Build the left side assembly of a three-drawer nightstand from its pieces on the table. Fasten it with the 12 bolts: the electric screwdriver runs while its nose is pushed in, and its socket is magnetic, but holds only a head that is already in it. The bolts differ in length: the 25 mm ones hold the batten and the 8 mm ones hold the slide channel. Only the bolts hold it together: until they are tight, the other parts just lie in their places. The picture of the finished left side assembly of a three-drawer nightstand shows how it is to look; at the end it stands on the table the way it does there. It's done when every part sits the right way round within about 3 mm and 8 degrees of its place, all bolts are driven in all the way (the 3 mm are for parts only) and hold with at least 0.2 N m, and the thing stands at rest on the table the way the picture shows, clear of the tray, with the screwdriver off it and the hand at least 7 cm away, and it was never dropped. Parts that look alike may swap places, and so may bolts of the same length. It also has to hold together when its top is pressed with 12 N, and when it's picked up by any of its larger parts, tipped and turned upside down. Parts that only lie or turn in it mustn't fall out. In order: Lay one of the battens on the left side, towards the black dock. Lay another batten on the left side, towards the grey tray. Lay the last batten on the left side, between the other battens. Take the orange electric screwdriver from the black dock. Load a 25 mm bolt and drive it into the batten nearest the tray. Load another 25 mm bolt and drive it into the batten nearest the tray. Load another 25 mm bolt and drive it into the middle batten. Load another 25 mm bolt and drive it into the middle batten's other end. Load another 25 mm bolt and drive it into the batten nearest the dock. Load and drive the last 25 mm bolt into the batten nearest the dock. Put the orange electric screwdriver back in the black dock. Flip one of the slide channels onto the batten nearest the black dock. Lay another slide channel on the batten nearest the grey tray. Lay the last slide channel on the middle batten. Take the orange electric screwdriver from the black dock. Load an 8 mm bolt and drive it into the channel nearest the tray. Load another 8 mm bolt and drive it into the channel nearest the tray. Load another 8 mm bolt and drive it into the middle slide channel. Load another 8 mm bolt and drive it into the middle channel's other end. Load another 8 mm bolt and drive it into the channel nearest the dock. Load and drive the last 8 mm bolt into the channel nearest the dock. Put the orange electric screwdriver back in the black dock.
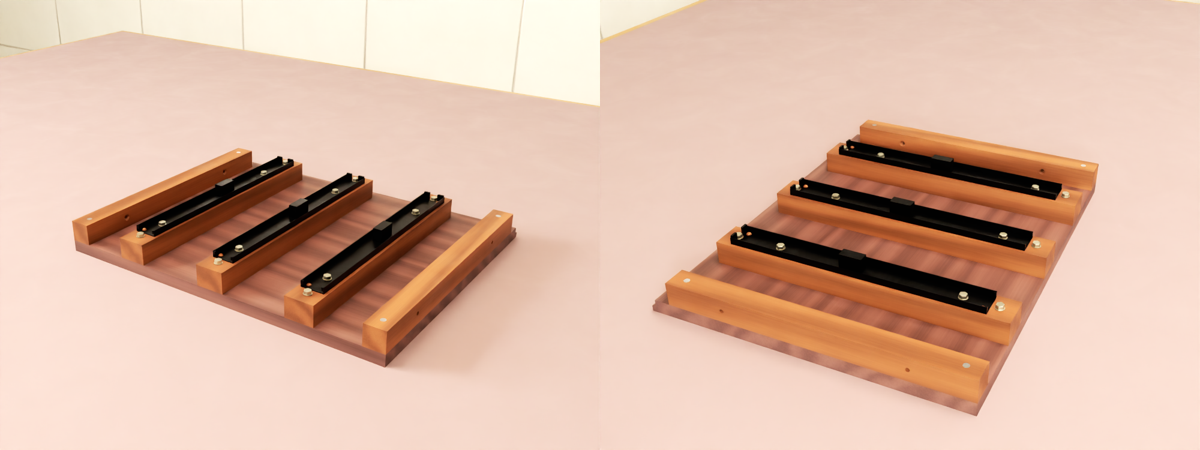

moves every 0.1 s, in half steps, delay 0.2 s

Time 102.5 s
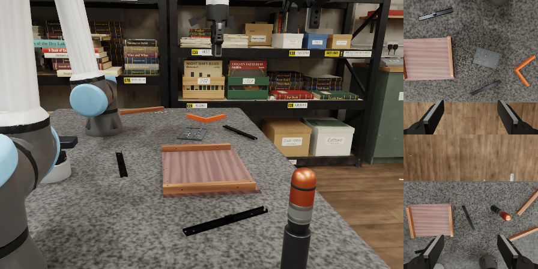C517 R544498394500600500509500400085 L513516529500600499491501600085

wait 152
R500502497500500500477 L499500501500500500477
R501508490500502500500 L493504510
R502516480500504500500 L484510521500498500500
R504528460500508500500 L469520540500496500500
R504540442500510500500 L456528557500494500500
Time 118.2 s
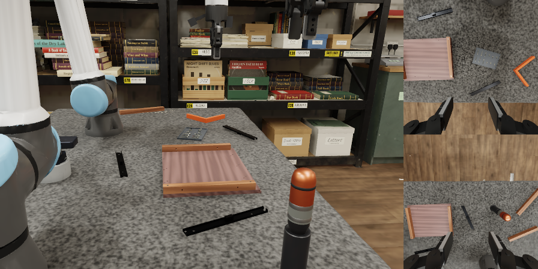C517 R544499392500600500508500400063 L512517530500600499491501600062

R505550429500512500500 L448534569500494500500
R505554423500514500500 L445534575500494500500
R508556420499516499500 L441536576501492501500
R509556419499516499500 L441536576503492500500
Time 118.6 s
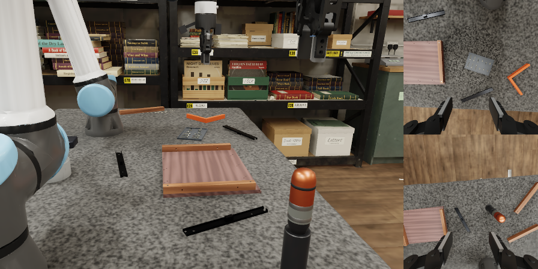C517 R545507381499600500501500400062 L504522541500600499487501599062

R509556419499514499500 L443536578503492500500
R508556420499514499500 L443536578501492501500
R508556420497514500500 L443536578501492501500
R509558419497516500500 L441536579501494501500
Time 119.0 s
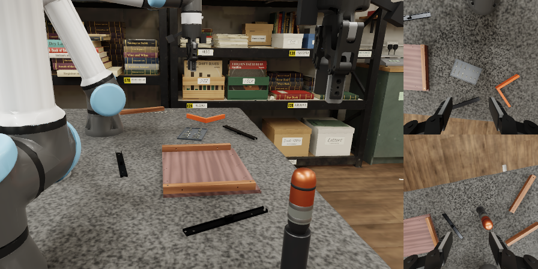C517 R547521362499600500489500401062 L490531560501600499481501598062

R508558420499516499500 L443536578503494500500
R508558420500514500500 L443536578503492500500
R506560419500514500500 L443536578501492501500
R506558419499516499500 L441534576501492501500
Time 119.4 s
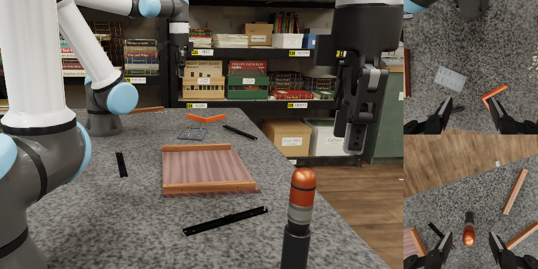C517 R549533345499600500477500403062 L477539576502600499476502597062

R508558420497516500500 L440534578503492503500
R509558422497514500500 L440534578503492503500
R509560419499514499500 L440536578501494501500
R509556419499514499500 L443536578501494501500
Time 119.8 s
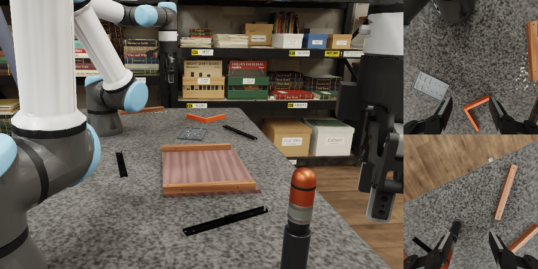C517 R550546327499600500466500406062 L464547593501600499470501595062

R509558419497516500500 L441536579503492503500
R509556419497516500500 L441536579503492503500
R508556420499514499500 L440536578501492501500
R506552427499512499500 L443536578503492500500
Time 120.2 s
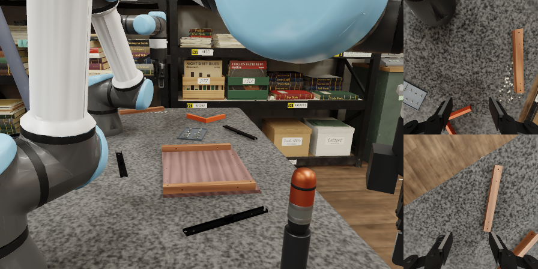C517 R552558310499600500456499410062 L452555610501600499465501594062

R506544437500512500500 L441536579503492500500
R506534452500510500500 L441538579503494503500
R504522466499506499500 L441538579503494503500
R503514481 L445536575501494501500
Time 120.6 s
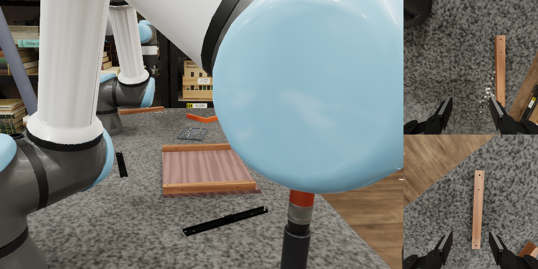C517 R554569295499600501448500415062 L439563627502600499460501592062

R501506493499502499500 L452530565501494501500
L463524550503494503500
L473516535
R500498500 L485510522503498500500
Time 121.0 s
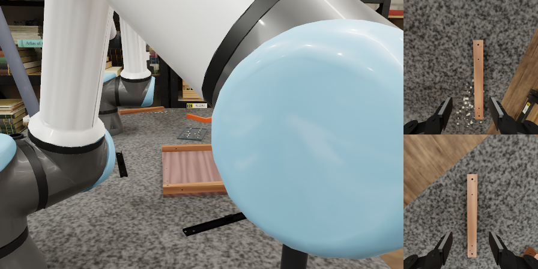C517 R554572291499600500446500416062 L428570641501600499456501590062

L495504512
hold
hold
hold
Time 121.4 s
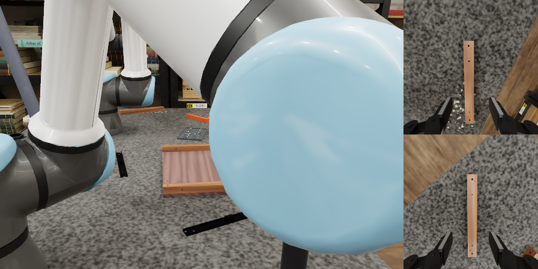C517 R554571291500600500446500416062 L425572645501600500455500589062

L500500500
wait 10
R500502500500500500483
R499508501
R494518503
R487538505
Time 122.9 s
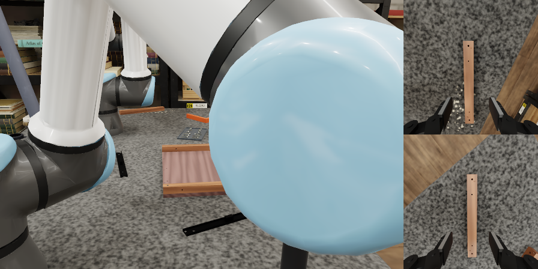C517 R554571291500600500446500416057 L425572645501600500455500589062

R482560505
R483566504
R489562503500498500500
R496546502
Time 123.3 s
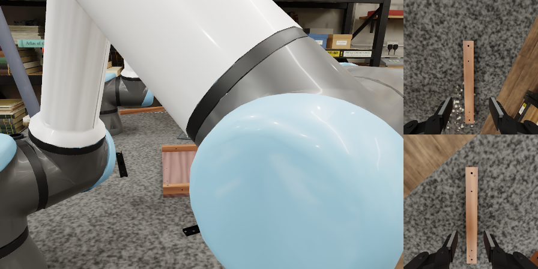C517 R552579292499600500446500416045 L425572645501600500455500589062

R500530500
R500514500
R499506501500500500460
R500500500500500500460
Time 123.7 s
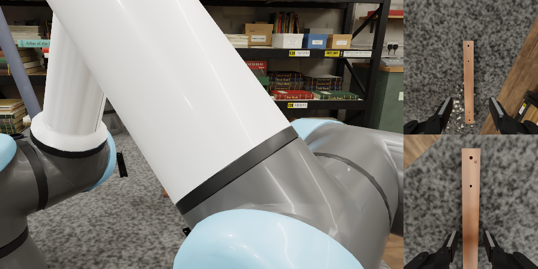C517 R551590292499600500446500416045 L425572645501600500455500589062

R500500500500500500460
R500502500500500500490
R500500500500500500490
R500500500500500500490
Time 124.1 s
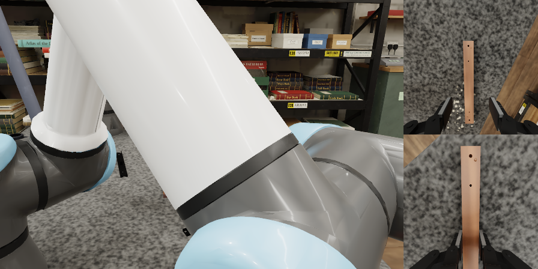C517 R550590292499600500446499416025 L425572645501600500455500589062

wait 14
R500496500
R500484500
R501466501
R500440503
R498420509500498500500
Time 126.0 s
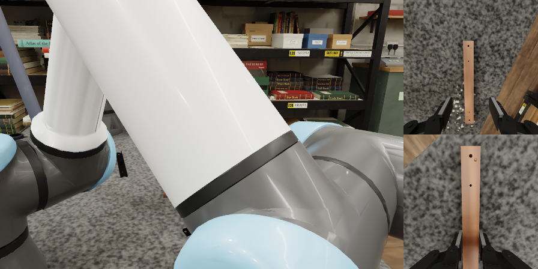C517 R550590292499600500446500416025 L425572645501600500455500589062

R492406517500494500500
R490402526500492500500
R492400530500492500500
R492402533501492501500
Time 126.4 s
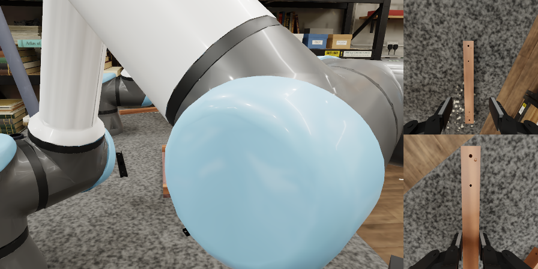C517 R550574295500600500448500415025 L425572645501600500455500589062

R489400533501490501500
R487398535501490501500
R489398533500490503500
R486406539500490503500
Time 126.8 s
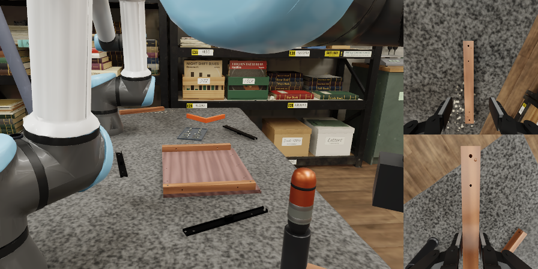C517 R547552301500600499454500411025 L425572645501600500455500589062

R480422558501490501500
R475444575501488501500
R472470591501488501500
R468490598501490501500
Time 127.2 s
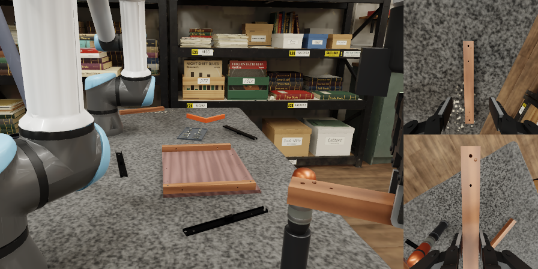C517 R545534309500600499460499409025 L425572645501600500455500589062

R465498601500492500500
R465498601500490500500
R465500604501490499500
R467500602503490500500
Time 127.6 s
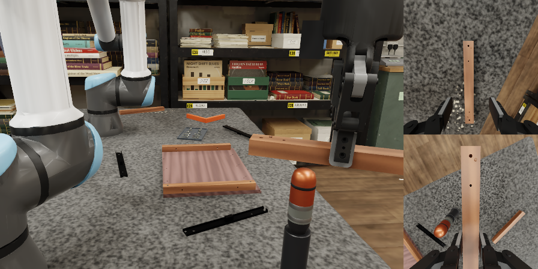C517 R537528331499600499468499405025 L425572645501600500455500589062

R468500601501490501500
R468500601501490501500
R468500601503490500500
R468500601503490500500
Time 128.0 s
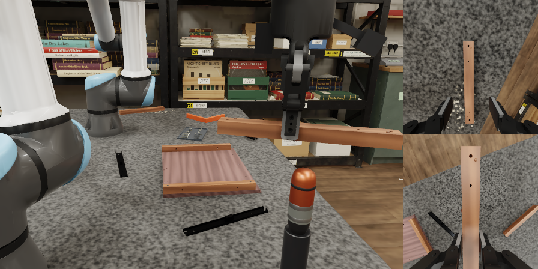C517 R529528353499600499475499403025 L425572645501600500455500589062

R468498601500492500500
R468498601501492501500
R468500601503490500500
R467500602503490500500
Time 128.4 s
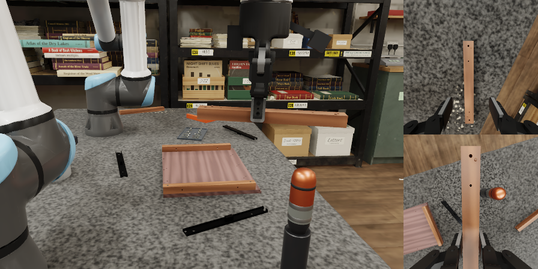C517 R523528372500600499481499402025 L425572645501600500455500589062

R468498601503490500500
R468498601501490501500
R468500601501490501500
R469504599503490500500
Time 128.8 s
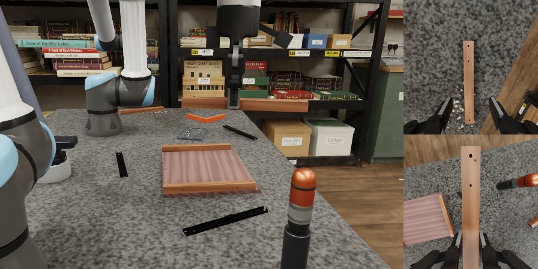C517 R515528397500600499489499401025 L425572645501600500455500589062

R471514595503490500500
R472534588503490500500
R478562572503490500500
R483584555503490500500
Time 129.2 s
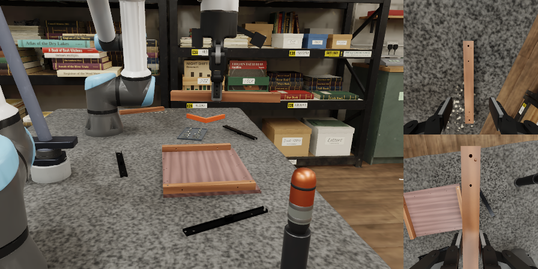C517 R508529418500600499496499400025 L425572645501600500455500589062

R488596543501490499500
R489600539501490499500
R489600536503490500500
R489602536503490500500
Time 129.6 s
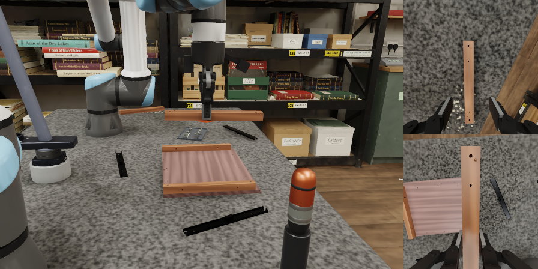C517 R503546431500600499504499400025 L425572645501600500455500589062

R490600532501490499500
R493594526501492499500
R496582516501496499500
R500566506
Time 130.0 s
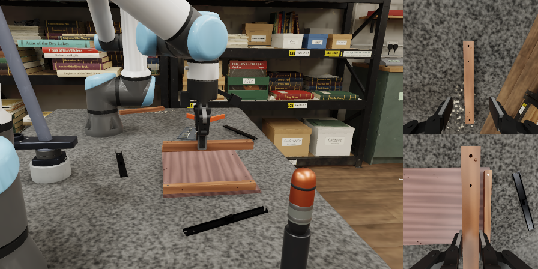C517 R500567439499600499511499401025 L425572645501600500455500589062

R501544501
R501526499
hold
hold
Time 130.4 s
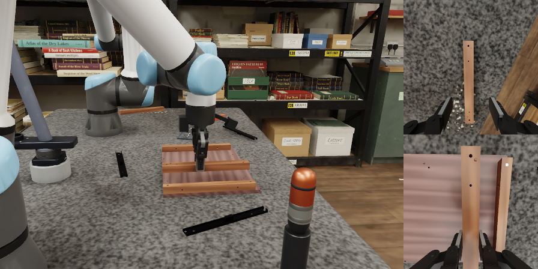C517 R500581441500600499513499401025 L425572645501600500455500589062

hold
R500500500
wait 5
R500502500
R500508500
R500514500
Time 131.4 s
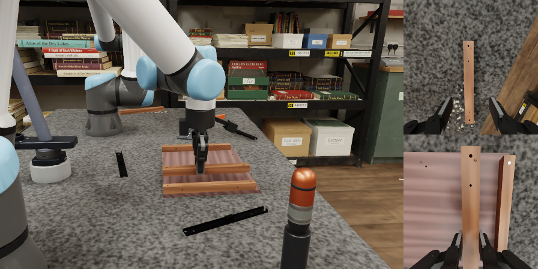C517 R500583441500600499513499401025 L425572645501600500455500589062

R500518500501500501500
R500520500501502501500
R501516501
R500512500
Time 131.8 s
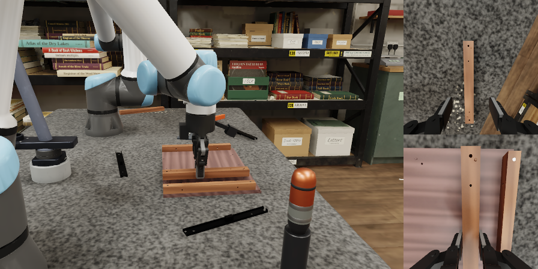C517 R500586441499600500513500401025 L425572645501600500455500589062

R500508500
R500506500
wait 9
R500506500500500500517
hold
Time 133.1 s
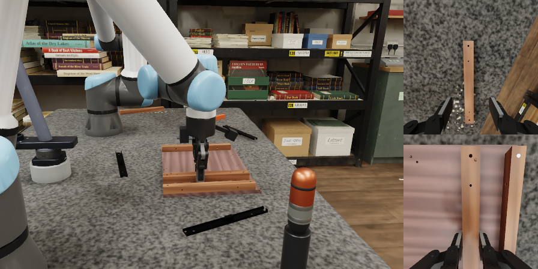C517 R500588441499600500512500401025 L425572645501600500455500589062

hold
hold
hold
hold
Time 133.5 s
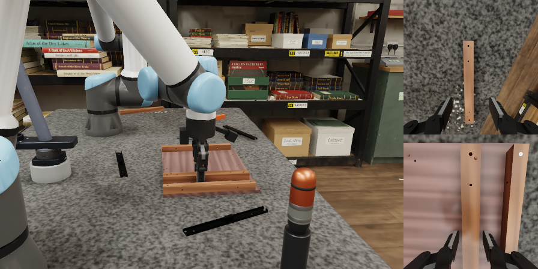C517 R500589441499600500512500401042 L425572645501600500455500589062

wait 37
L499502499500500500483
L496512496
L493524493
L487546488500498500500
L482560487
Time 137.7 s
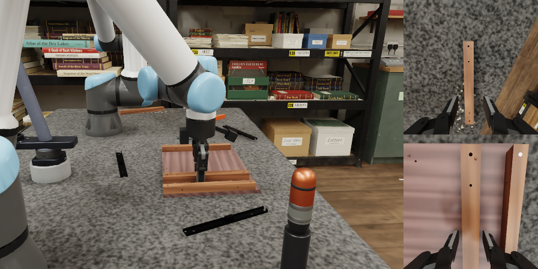C517 R500589441499600500512500401042 L424573645501600500455500589045

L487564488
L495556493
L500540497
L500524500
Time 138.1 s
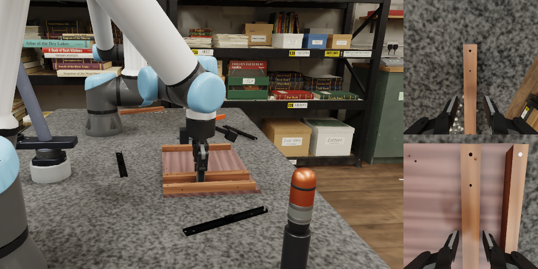C517 R500589441499600500512500401042 L422584642501600500454500589045

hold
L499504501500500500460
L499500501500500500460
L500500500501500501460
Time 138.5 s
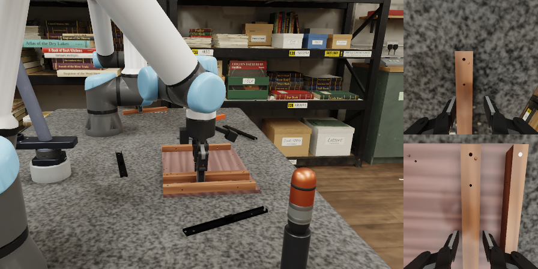C517 R500589441499600500512500401042 L422590642501600500454500589045

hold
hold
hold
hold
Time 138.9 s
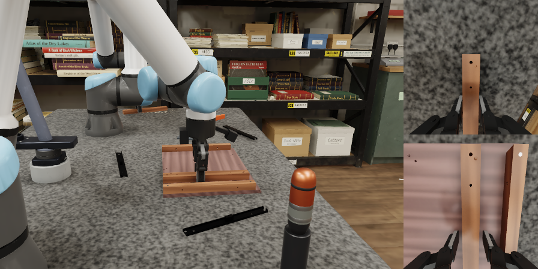C517 R500589441499600500512500401042 L422590642501600501454500589024

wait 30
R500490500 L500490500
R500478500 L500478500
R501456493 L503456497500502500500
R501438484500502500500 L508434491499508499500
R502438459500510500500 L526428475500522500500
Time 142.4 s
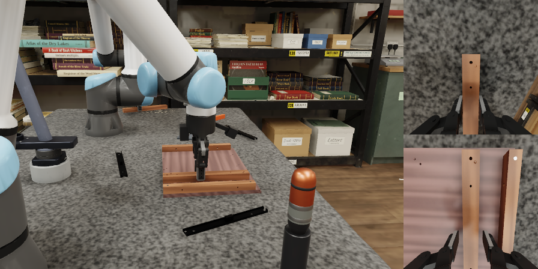C517 R500585441499600500512500401042 L422587642500600501454500589024

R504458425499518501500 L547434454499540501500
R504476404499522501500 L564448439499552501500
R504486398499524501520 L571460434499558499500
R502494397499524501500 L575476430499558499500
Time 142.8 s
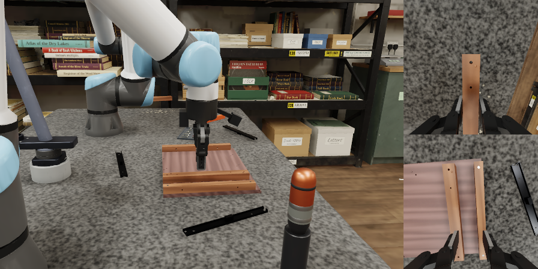C517 R501574429500600500503500400042 L429573635500600501474499597024

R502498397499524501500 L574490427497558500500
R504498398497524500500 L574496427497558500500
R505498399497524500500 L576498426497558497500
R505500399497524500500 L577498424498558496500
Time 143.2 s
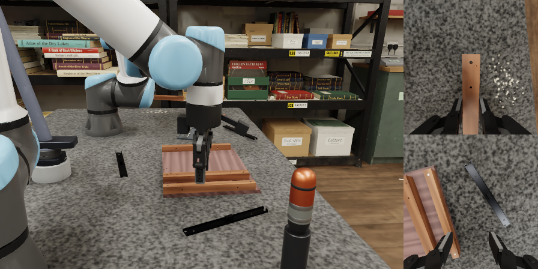C517 R501573407499600501485501401062 L445569619499600501518500598024

R504500398497524500500 L577498424499556499500
R502500397497524500500 L576500426499556499500
R504498395497526500500 L576500423499558499500
R504498395497524500500 L565500416497558497500
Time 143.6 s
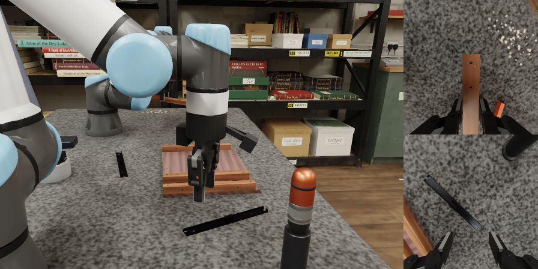C517 R502573385499600501468500405062 L461568603499600500557500582024

R504498395497524500500 L557500408497558497500
R504498395497524500500 L544500404499558499500
R502500397497524500500 L535500399499558499500
R502500397497524500500 L530500395497558497500
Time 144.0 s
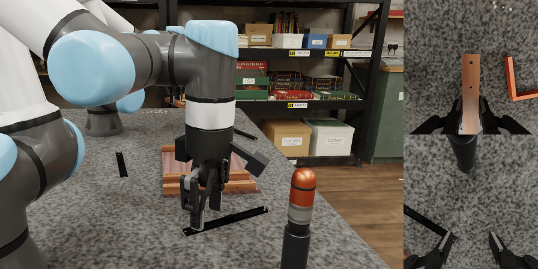C517 R503572363499600501451500413062 L474568585500600500586500551024

R504500395497524500500 L529500397497558497500
R505500396497524500500 L529500397499556499500
R506500395497524500500 L529500397497556500500
R506500395497524500500 L529502397497558500500
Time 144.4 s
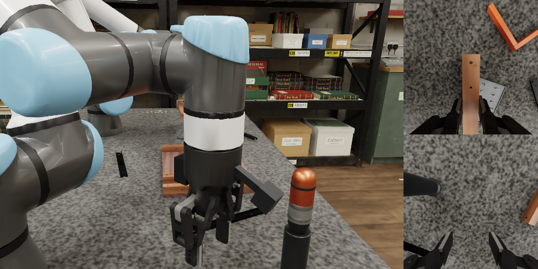C517 R504572341499600501437500423062 L481568563500600500599500510024

R505500396497524500500 L529502397497558500500
R505500399499524501500 L529502397497556500500
R505500399499524501500 L529500394496558499500
R503500411499522499500 L530500395497558497500
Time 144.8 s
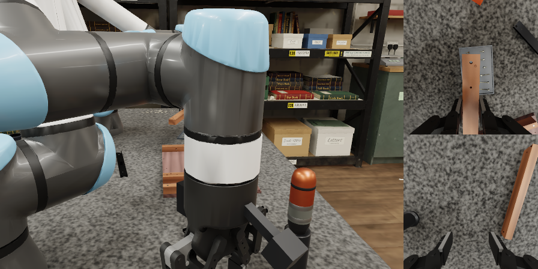C517 R505572321499600500425500433062 L486568544500600501596501474024

R501498428499516499500 L531500398497556497500
R502498448497512500500 L529502397497556500500
R503500467497508500500 L529502397497556500500
R502500483 L531506398497558500500
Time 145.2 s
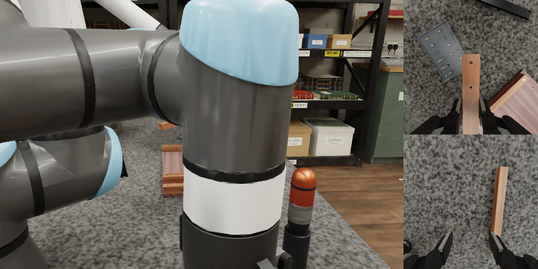C517 R506572301499600501415500447062 L493568519500600500573500432024

L529512400497558500500
L527520402497556500500
R500502500 L527530402496556499500
L521542427496542499500
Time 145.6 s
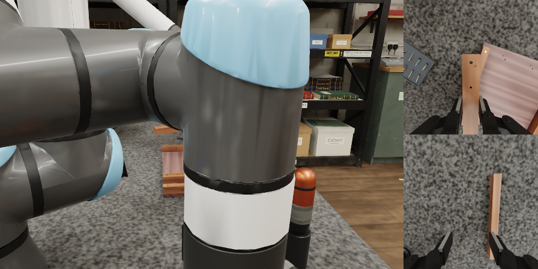C517 R506571298499600500414499449062 L500570497499600500539501408024

L511556458499524499500
L505552483499510499500
L503536494
L501518499
